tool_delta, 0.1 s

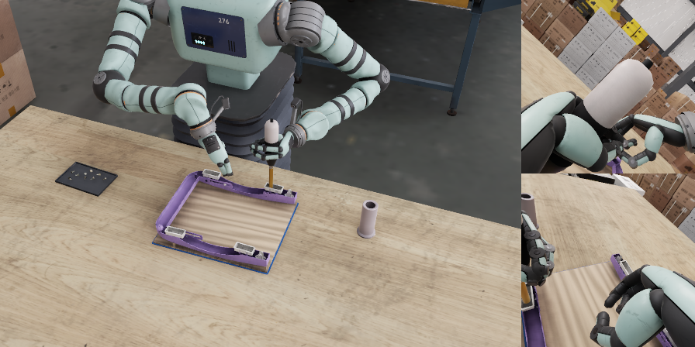R -76 983 1187, 28 92 27, 29 18 -94, 2, tips 15 29 90, 15 50 91, 5 37 62. L -14 941 1221, -99 -2 -14, -14 -4 99, 0, tips 13 -31 102, 17 -37 103, 4 -35 101. Base. Camera 1132, 0 64 77, 100 -1 0

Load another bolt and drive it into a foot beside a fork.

R500500500500500500501t500500499i500500500m500500500 L501500501500499500500t506483494i497521486m500500500
